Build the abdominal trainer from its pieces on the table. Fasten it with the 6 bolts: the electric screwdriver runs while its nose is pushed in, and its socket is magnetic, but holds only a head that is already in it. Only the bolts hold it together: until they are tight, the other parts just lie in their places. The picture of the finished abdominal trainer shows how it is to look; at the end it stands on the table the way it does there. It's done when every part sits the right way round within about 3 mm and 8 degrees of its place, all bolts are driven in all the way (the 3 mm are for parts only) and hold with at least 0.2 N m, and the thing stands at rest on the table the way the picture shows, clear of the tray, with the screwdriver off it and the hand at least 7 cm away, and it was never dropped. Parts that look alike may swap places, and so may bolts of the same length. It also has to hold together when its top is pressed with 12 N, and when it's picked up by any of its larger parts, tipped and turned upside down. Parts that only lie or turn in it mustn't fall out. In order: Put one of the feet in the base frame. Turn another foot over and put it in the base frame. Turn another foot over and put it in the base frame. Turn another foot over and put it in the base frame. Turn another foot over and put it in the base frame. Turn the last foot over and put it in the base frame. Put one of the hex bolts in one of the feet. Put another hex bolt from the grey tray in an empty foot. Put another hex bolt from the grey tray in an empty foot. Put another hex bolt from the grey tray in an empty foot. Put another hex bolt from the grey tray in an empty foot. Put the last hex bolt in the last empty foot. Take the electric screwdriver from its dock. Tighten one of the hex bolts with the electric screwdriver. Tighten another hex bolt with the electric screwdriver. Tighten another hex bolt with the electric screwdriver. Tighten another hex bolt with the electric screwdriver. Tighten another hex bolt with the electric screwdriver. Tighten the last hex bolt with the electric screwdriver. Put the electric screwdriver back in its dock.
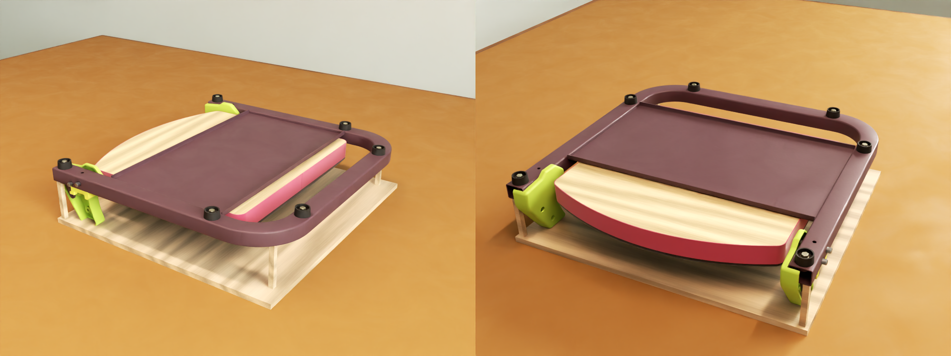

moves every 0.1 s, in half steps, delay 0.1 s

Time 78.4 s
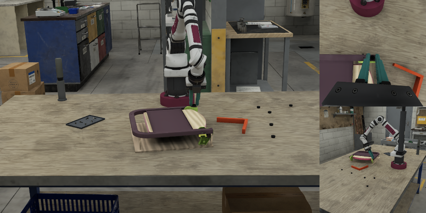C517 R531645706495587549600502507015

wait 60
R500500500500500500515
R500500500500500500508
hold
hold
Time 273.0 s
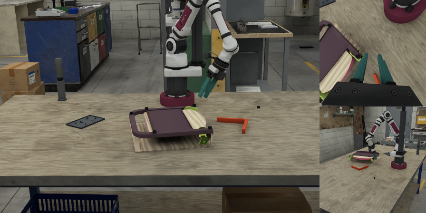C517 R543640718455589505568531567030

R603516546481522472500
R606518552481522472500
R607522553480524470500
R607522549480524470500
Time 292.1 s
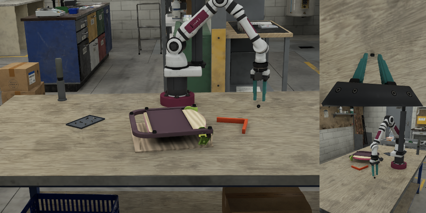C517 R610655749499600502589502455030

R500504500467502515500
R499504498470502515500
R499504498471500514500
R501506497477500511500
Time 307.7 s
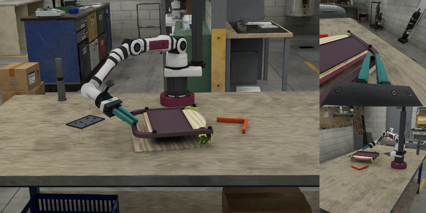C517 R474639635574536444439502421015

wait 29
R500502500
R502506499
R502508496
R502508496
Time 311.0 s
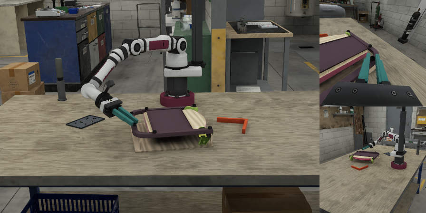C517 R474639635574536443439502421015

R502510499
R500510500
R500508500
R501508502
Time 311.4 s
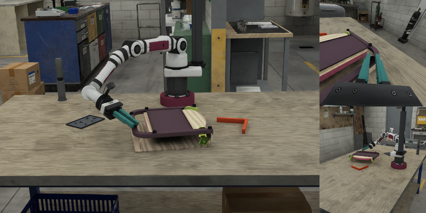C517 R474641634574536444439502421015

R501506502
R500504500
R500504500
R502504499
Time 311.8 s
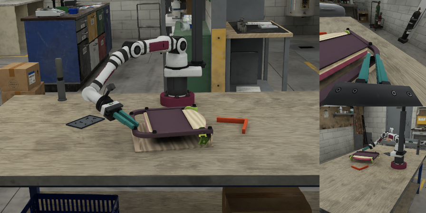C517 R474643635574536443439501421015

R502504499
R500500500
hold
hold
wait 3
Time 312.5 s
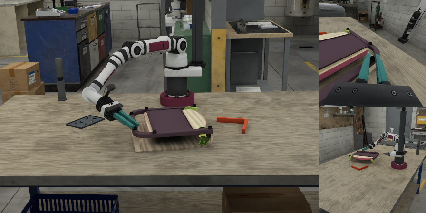C517 R474643635574536443439502421015

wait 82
R502500499500500500508
hold
hold
hold
hold
R500490500
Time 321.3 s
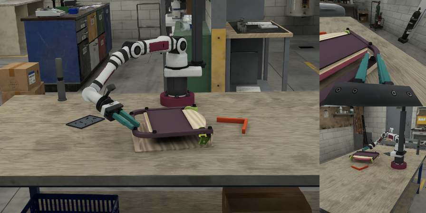C517 R475643634574536443439502421023

R499480503
R490480510505504501500
R478488522510506506490
R465498532517510509500
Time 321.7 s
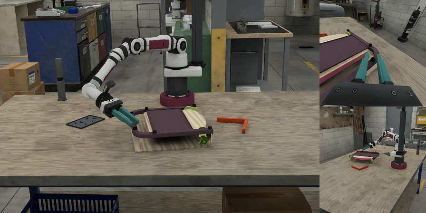C517 R473640636573538443437503422023

R455506538523512512500
R447512547527514514500
R439512554530516515500
R438514557531518517500
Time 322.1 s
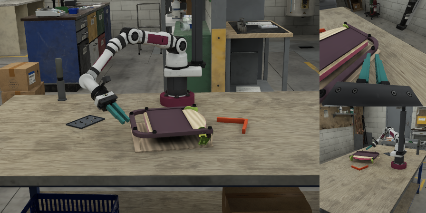C517 R463641645563553444430509429013

R437518555531518517500
R436516553532518516500
R434514554533518518500
R433514555532518519500
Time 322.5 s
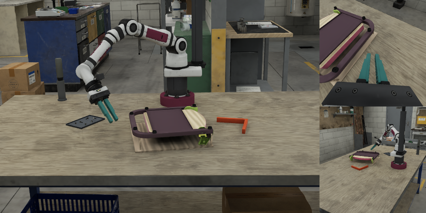C517 R450645657549571450420515442013

R431518556532518519500
R434520557533518518500
R436518558533518518500
R437516560531518517500
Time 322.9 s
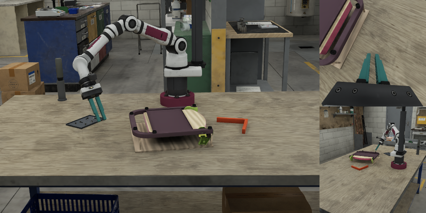C517 R436648669534586462411516457013

R437516562532518519500
R436516561533520518500
R435518559533520518500
R434518562532518519500
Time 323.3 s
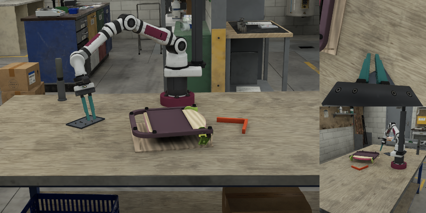C517 R423651682520596478405514473013

R435518563531518517500
R441516558530516515500
R449516551527514514500
R455514542522514515500
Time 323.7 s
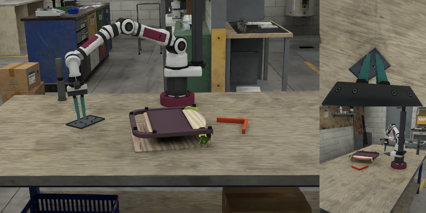C517 R410655695508600497401508487013

R461514537519512512500
R471518526514508508500
R481522516510504506500
R491516508
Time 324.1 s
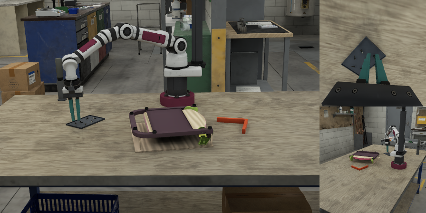C517 R403658702502600508400502494013

R497506502
hold
hold
hold
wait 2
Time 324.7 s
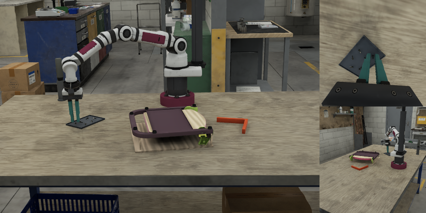C517 R403659703501600510400501495013

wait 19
R500502500500498500500
R500502500500492500500
R502504499500488500500
R501504497500486500500
R499504498500490500500
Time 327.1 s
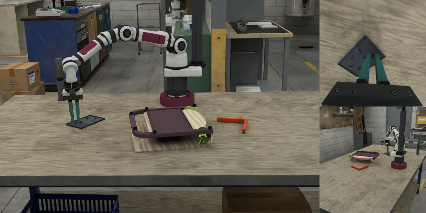C517 R403660703500600510401501489013

R499504498
R500506500
R500508500
R498508501
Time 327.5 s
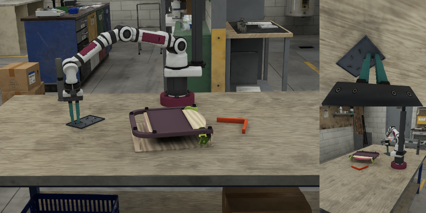C517 R403661702500600510401501485013

R500506500
R500504500
R502504499
R500504500
R500500500
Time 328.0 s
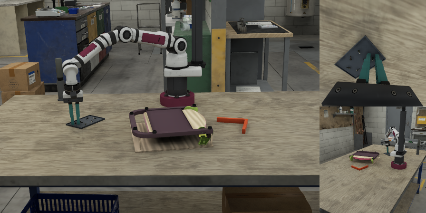C517 R402662702500600510401501485013

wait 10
R500500500500500500487
hold
hold
hold
hold
hold
hold
hold
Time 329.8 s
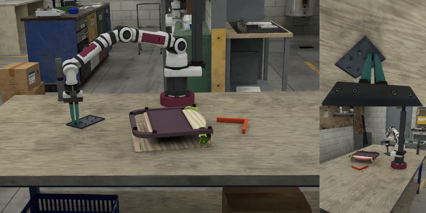C517 R402662702500600510401501486006

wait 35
R500498500
R500488500
R501476497
R508470491496498498500
R520470479490494494500
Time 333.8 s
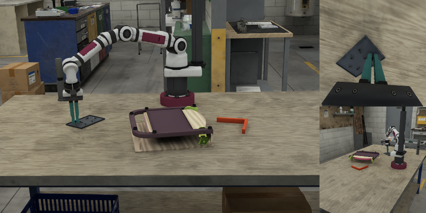C517 R402660702500600510401501486006

R539470463482492489500
R554470450475490485500
R563472440471488482500
R565474437468488481500
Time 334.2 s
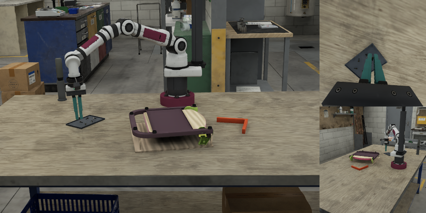C517 R410654695505600498402505480006

R565474437467488480500
R565474437467486480500
R567478436466486481500
R568480435465486479500
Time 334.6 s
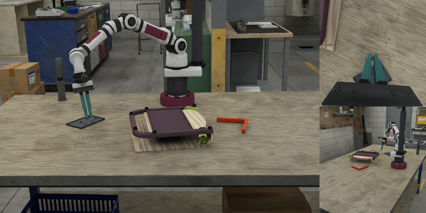C517 R423648681519596478406511469006

R567478436465486479500
R568476437466486481500
R568476437466488481500
R568478437466486481500
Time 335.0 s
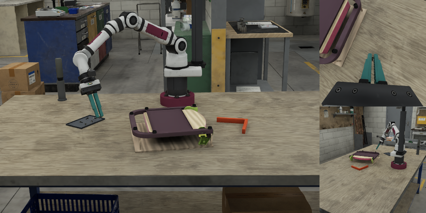C517 R437644668534585459411515457006

R566480438467486480500
R568482437467486480500
R570482441466488481500
R571482443466488481500
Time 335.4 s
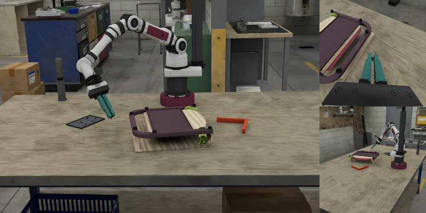C517 R451639654549568445418515445006

R571484443466488481500
R567488445468488481500
R557490451472488484500
R546494459476490486500
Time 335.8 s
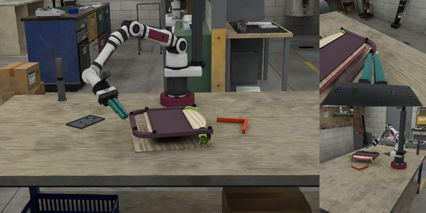C517 R466636642561548437425511435006

R536502467480494489500
R530508476483494491500
R517514485490496494500
R506516494
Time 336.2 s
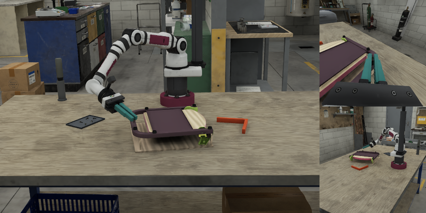C517 R474636635568533435430507429006

R502512499
hold
hold
hold
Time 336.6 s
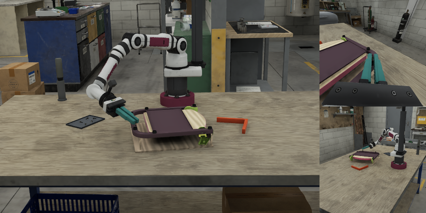C517 R475638634569531435430506429006

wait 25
R500502500
R497506499
R497508499
R497506499
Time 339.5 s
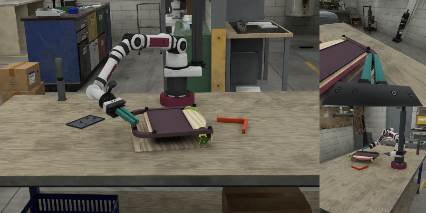C517 R475639634569531435430506429006

R499504498
hold
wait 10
R498502501
R499502503
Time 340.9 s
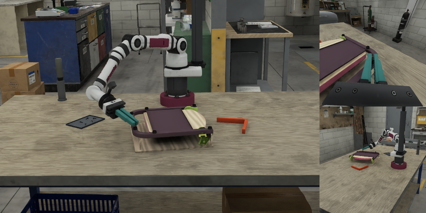C517 R475640634569531435430506429006

R499502503
R500502500
R500504500
R501504502
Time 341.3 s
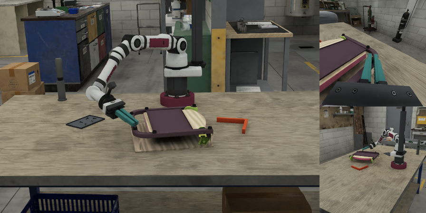C517 R475640634569531435430506429006

R499504503
hold
R498502501
R500502500
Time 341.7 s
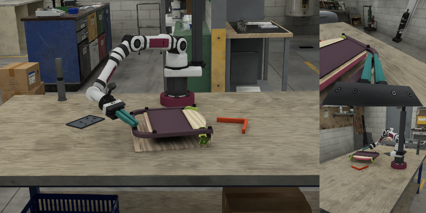C517 R475641634569531435430506429006

R501504502
R501504502
hold
hold
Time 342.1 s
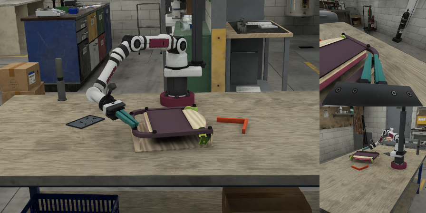C517 R475641634569531435430506429006

hold
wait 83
R500498500500500500514
R500498500500500500505
R500498500
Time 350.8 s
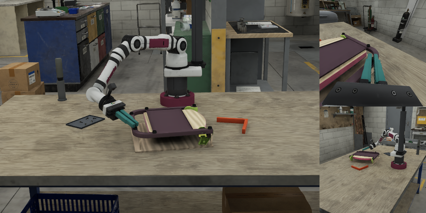C517 R475641634569531435430506429012

R500490500
R501480502
R496480509499496503500
R489488518498492508500
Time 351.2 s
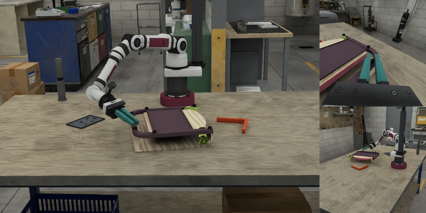C517 R475639635569531435430506429011

R481498532497486515500
R474504543499480522500
R467508551498476524505
R462510554499474526500
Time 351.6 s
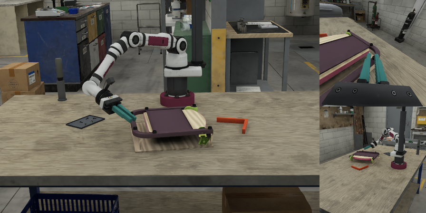C517 R471638641571538441437498423011

R463512556498472529500
R463512556498472529497
R463512556498472529500
R465510555498472529500
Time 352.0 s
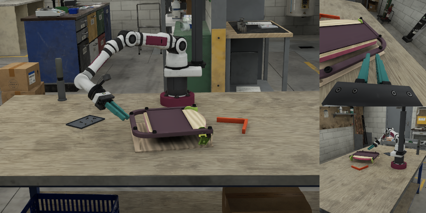C517 R463641653572551453453486413016

R465512555498472529500
R462514554498472529500
R462512557499472531500
R461512560499472531500
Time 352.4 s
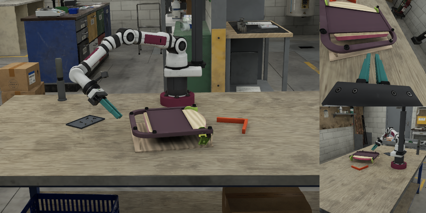C517 R455643664568564466475477406013

R461514560500472528500
R460514558500472528500
R459514556499472531500
R457512553499472531500
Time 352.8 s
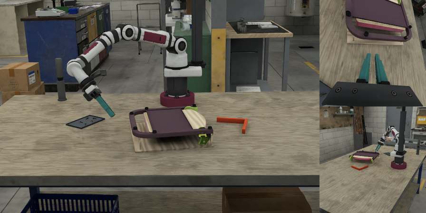C517 R447646676559577477498473404013

R458512552498472529500
R461512553498472529500
R462512554498472529500
R460514555499472531500
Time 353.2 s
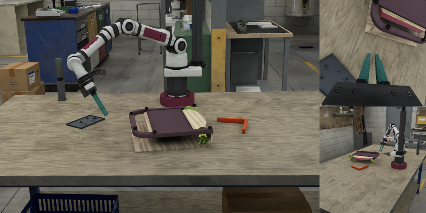C517 R438649688546588486522473406013

R459516554499472531500
R459516554501472530500
R459514554500474528500
R458512555498474529500
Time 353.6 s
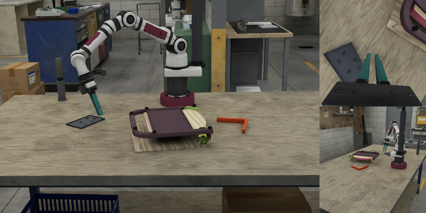C517 R429652699529595492545479413013

R458512552498472529500
R459514549498474529500
R463514544499476526500
R466512541501478525500
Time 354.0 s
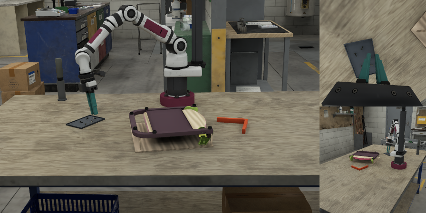C517 R421655710511599494564488424013

R468512537500482521500
R474512531498484517500
R481516523500490512500
R487518514501494509500
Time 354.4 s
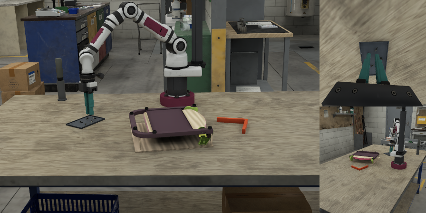C517 R414657717497600493575498434013

R495514507
hold
hold
R500500500
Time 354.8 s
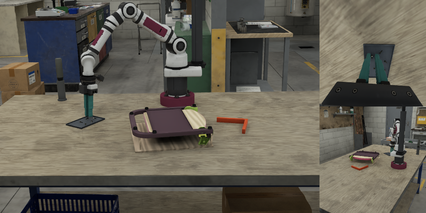C517 R412660719493600493576501436013

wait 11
R500500500500498500500
R498502501500496500500
R498502501500492500500
R498502501500490500500
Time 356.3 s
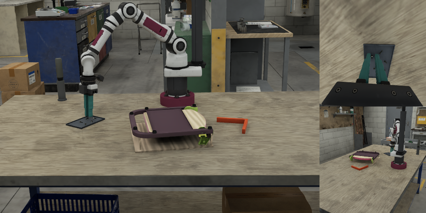C517 R412660719493600493577501437013

R498502501500490500500
R500506500
R500508500
R502508499
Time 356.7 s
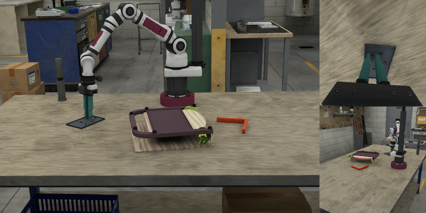C517 R412661719494600493581501441013

R502506499
R502506499
R500506500
R498506501
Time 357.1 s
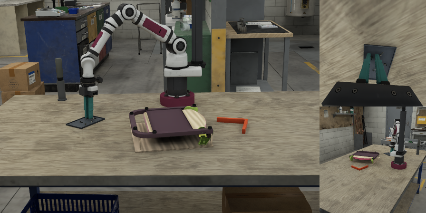C517 R412662719494600493581501441013

hold
R500500500
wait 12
R500500500500500500487
hold
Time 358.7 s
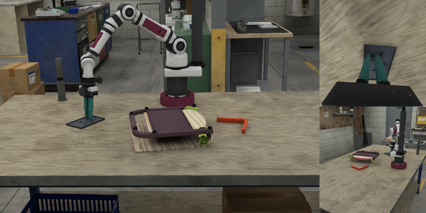C517 R412662719494600493581501441013

hold
hold
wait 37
R498492501
R498480501
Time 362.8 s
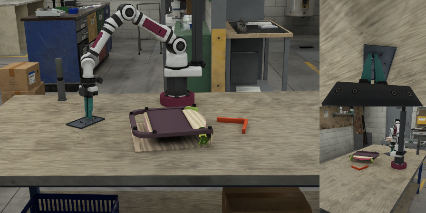C517 R412662719494600493581501441006

R504470500501502497500
R512470497505504493500
R526472494508506486500
R541472488511510480500
